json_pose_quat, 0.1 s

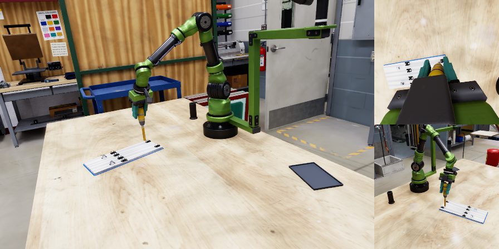R 367 -92 150, 9 -40 -91, -97 -25 1, 34. Camera 621 1013 473, -38 -86 -33, -90 43 -8
{"arm": {"position": [0.367, -0.092, 0.150], "rotation": [0.133, 0.772, -0.599, 0.164], "gripper": 0.034}}

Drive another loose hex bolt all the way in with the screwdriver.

{"arm": {"position": [0.365, -0.093, 0.150], "gripper": 0.000}}
